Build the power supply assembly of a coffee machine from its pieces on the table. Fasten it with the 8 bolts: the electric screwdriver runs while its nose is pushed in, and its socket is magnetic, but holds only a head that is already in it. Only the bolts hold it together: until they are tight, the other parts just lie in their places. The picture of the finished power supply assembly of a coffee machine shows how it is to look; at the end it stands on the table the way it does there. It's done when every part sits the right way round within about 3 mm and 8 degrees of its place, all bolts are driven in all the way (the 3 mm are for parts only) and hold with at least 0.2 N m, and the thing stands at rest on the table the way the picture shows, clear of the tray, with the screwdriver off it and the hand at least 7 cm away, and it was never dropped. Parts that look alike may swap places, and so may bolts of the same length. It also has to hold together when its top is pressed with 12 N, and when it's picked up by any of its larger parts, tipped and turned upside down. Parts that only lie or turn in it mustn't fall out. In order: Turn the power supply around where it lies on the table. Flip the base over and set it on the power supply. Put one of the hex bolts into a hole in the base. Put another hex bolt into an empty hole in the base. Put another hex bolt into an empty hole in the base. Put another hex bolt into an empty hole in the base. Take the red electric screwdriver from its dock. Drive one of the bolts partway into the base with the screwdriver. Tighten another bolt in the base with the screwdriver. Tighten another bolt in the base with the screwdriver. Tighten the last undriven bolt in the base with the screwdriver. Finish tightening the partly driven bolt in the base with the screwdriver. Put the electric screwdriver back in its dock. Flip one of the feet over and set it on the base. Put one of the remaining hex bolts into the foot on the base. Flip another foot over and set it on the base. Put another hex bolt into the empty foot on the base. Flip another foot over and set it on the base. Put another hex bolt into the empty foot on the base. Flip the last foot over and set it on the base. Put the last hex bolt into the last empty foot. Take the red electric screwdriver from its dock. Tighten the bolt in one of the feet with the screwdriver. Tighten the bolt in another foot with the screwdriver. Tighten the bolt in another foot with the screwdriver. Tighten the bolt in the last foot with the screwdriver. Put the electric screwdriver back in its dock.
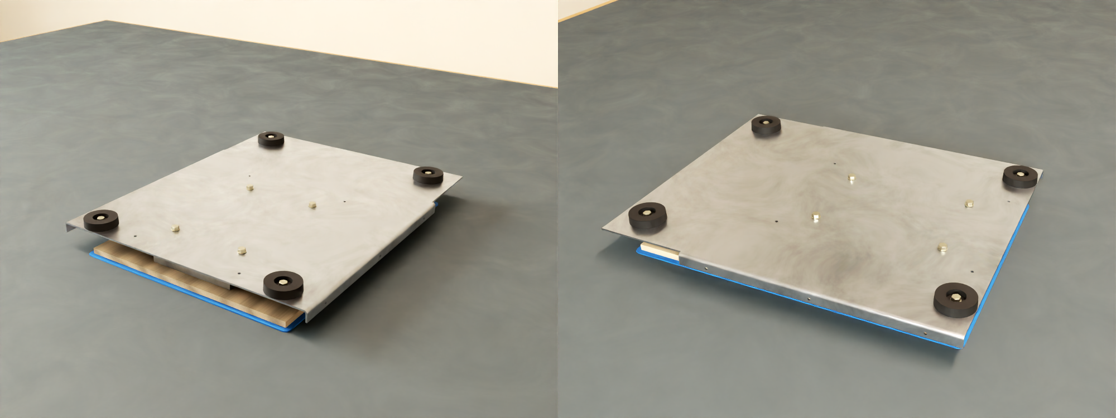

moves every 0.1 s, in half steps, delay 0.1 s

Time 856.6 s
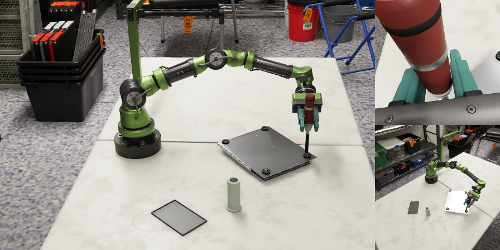C528 R589718643494544410400500507034e517676701

R506504498
hold
R500502500
hold
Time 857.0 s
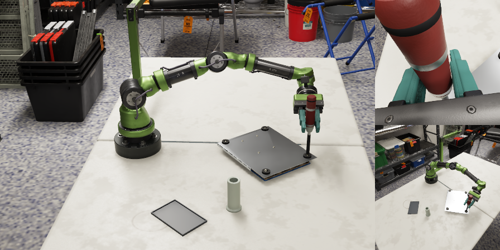C528 R590718643494544410400500507034e517678700

R500502500
R500502500
R498502499
hold
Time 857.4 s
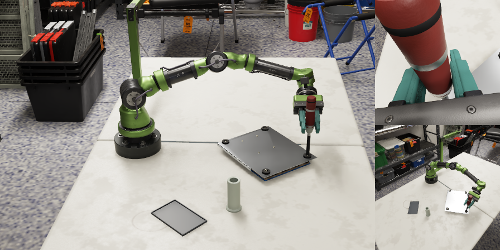C528 R590719642494544410400500507034e517678700

hold
R502502501
R503502503
R501502504
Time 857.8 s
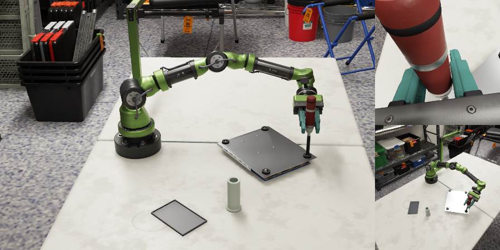C528 R590719643494544410400500507034e517678700

R499502502
R496502501
R498498499
R498498499
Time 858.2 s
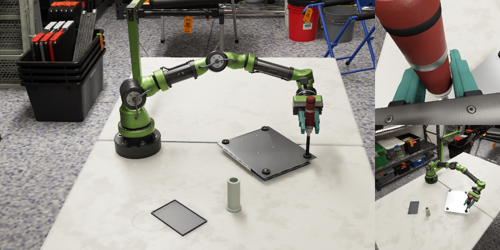C528 R590719643494544410400501507034e517678700

R499498498
R501500498
R502500499
R501502502
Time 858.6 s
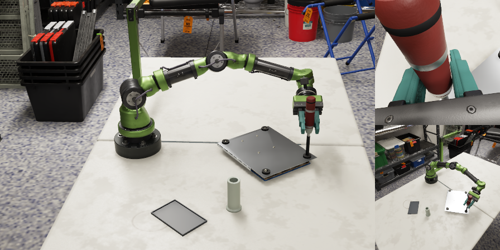C528 R590719643494544410400500507034e517678700

R501504502
R501506502
R498508501
R498508501
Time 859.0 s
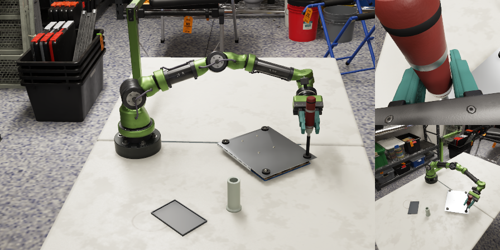C528 R590720643494544410400500507034e517679700

R498510501
hold
R498510501501502502500
hold
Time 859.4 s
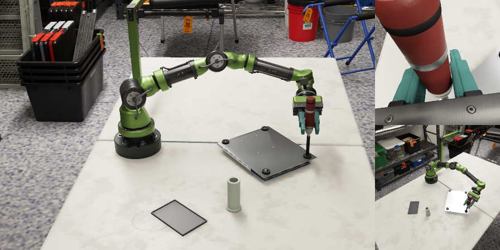C528 R590720643494544410400501507034e517678700

R498508499
hold
hold
hold
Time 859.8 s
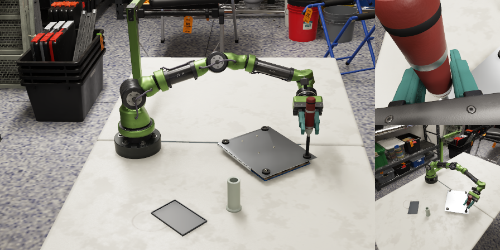C528 R589720643493544410400500507034e517679700

R499506502
R499502502
R499502502
R501502502
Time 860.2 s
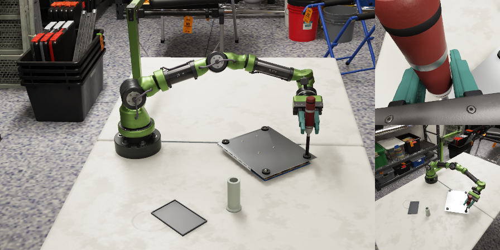C528 R589719643493544410400500508034e517679700

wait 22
R500502500
hold
R498502501
hold
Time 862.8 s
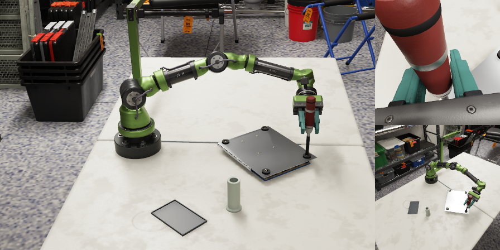C528 R589719643493544410400500507034e517679700

R501502498
R503502495
R506502498
hold
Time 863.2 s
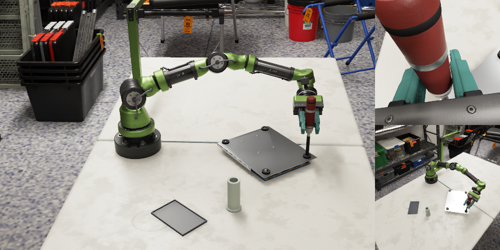C528 R590719643493544411400500507034e518679700

R501502504
R497502503
R494502500
R495502495
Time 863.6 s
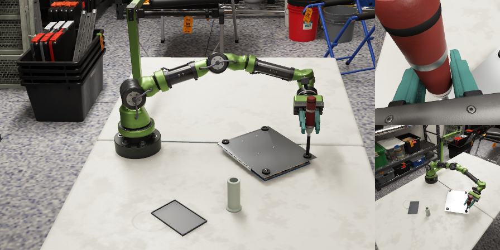C528 R590720643493544410400500507034e518680700

R498502494
R503502495
R504502499
R502502501
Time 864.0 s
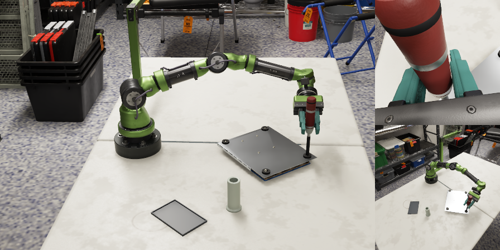C528 R590720643493545411400500507034e518679699

R501500504
R499500502
R498502501
R498502499
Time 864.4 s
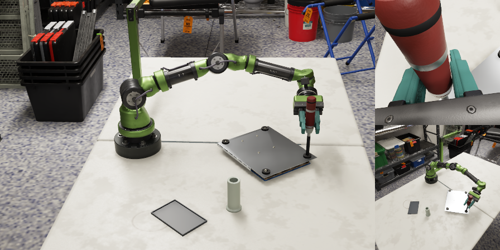C528 R590720643493544410400500507034e518679700

R498504499
R498506499
R499506498
R499506498
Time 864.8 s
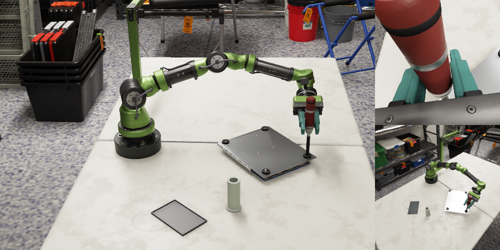C528 R590720643494544411400501507034e517679700

R499508498
hold
hold
R499506498
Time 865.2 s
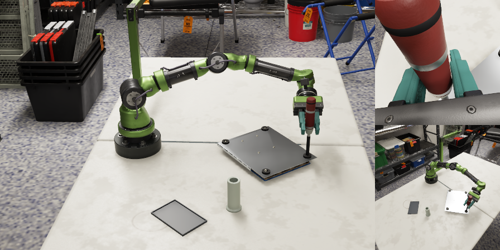C528 R590720643493544411400500507034e518679700

hold
R499508498
R500508500
hold
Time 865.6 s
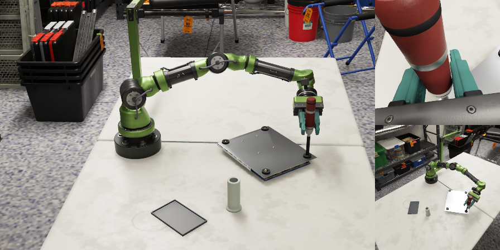C528 R590720643493544411400500507034e518680700

hold
hold
hold
hold
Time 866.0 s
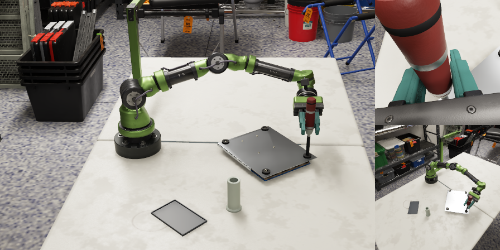C528 R590720643493544410400500507034e518680700

R499508498
hold
R500508500
hold
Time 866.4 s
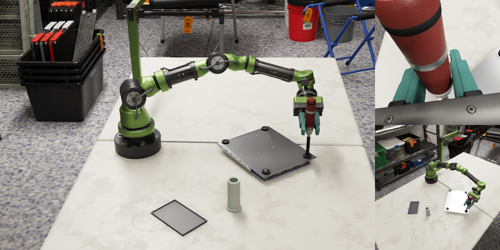C528 R590721643493544411400500507034e518680700

hold
R500508500
hold
hold
